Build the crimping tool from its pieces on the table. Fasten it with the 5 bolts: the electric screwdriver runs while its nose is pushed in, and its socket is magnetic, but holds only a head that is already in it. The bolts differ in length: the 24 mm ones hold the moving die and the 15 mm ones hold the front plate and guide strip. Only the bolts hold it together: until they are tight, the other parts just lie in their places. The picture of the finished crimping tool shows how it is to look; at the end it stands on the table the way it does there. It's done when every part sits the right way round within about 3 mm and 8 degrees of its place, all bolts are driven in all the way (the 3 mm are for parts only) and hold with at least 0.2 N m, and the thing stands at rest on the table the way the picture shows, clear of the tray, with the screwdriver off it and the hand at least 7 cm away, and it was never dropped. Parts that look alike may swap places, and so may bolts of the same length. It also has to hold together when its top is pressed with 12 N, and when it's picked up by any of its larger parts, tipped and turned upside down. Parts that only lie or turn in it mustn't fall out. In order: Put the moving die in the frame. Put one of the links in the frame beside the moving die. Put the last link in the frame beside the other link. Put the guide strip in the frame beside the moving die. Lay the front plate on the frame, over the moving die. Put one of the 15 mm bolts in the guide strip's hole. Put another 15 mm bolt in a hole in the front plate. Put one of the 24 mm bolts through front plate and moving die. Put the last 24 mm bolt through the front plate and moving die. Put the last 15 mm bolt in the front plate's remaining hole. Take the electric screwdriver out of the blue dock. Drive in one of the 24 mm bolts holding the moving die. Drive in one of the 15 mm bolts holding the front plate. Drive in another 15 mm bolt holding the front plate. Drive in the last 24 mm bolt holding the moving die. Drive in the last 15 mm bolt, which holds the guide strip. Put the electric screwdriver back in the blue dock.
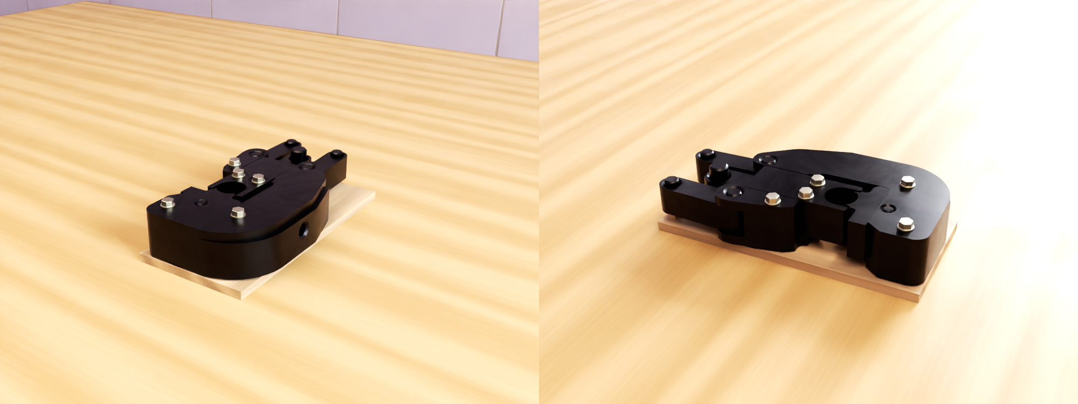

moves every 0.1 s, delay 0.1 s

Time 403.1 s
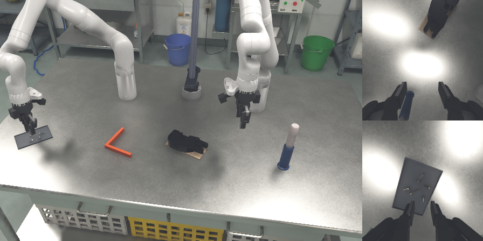C540 R339732507495600493580500440032e367598565 L567696488499600502487498599062e565576555

L549477485500487499500
L549477485500487500500e509499491
L549478485500486500500
L547479485501487499500
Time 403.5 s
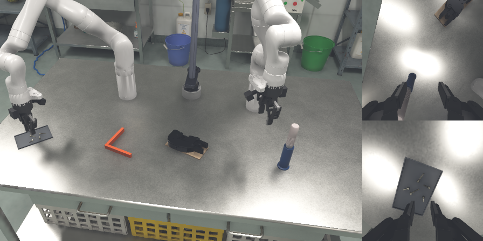C540 R339732507495600493580500440032e367598565 L588687482499600502468498595062e570575552

L546481486501487499500
L542484487500489500500
L534490490500491500500
L524497493500493500500e499505484
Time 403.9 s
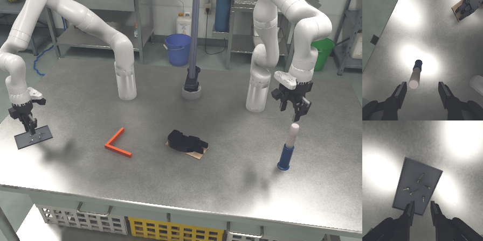C540 R339732507495600493580500440032e367598565 L605680478499600502454498589062e573576544

L514502496500496499500
L507504498
hold
hold
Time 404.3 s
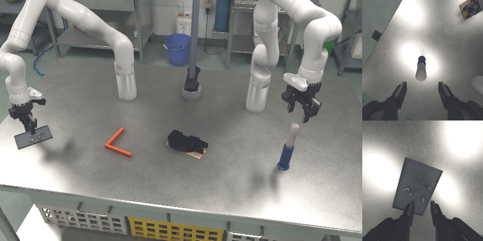C540 R339732507495600493580500440032e367598565 L609681476499600502450498587062e572577541

hold
hold
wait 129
R500502500500501500482
R501506499500503500500
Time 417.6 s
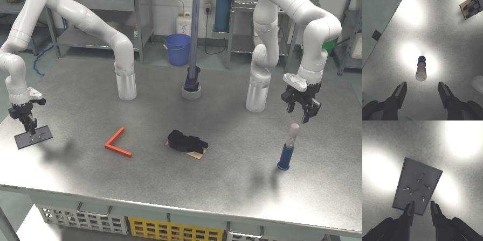C540 R339732507495600493579500439032e367598565 L609681476499600502450498587062e572577541

R502512499500504500500
R502516499500506500500
R501518499500506500500
R501517498500505500500
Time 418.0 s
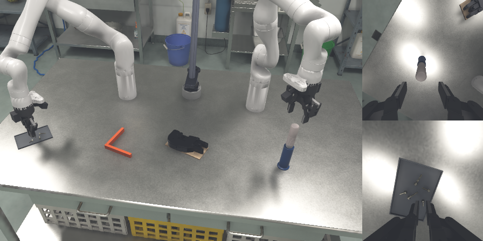C540 R340738506495600494575500433014e365601561 L609681476499600502451498587062e572577541

R500514500500503500500
R499509500
hold
hold
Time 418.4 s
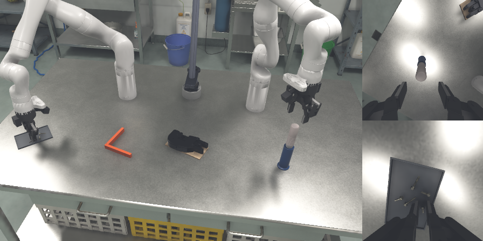C540 R340743506495600494573500431014e364603559 L609681476499600502451498587062e572577541

R500500500500500500486
hold
hold
hold
hold
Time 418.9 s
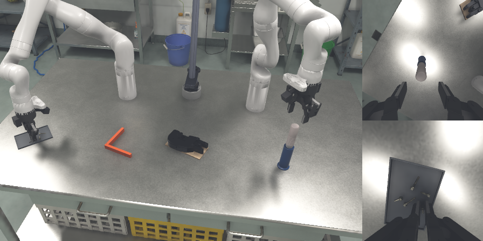C540 R340742506495600494573500431008e364603559 L609681476499600502451498587062e572577541

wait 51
R500499500
R500496500
R500491499
R501486500
R507482500501500499500
